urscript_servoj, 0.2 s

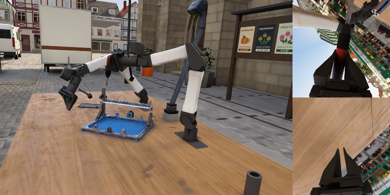R joints 4 39 74 37 78 37, 578 -201 50, 48 24 -84, 38 81 45, 13. L joints 49 -5 112 -15 93 29, 371 -81 310, 69 -72 -2, 62 61 -49, 31. Camera 655 1112 408, -39 -90 -21, -92 39 5
servoj([0.0729, 0.6826, 1.2846, 0.6447, 1.3621, 0.6427]) # right
rq_move(209) # right
servoj([0.8609, -0.0908, 1.9542, -0.2681, 1.6251, 0.5128]) # left
rq_move(150) # left

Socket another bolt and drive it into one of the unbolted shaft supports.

servoj([0.0124, 0.6764, 1.2878, 0.7207, 1.4135, 0.6024]) # right
servoj([0.9191, -0.0021, 1.9320, -0.2701, 1.6334, 0.5824]) # left
rq_move(184) # left
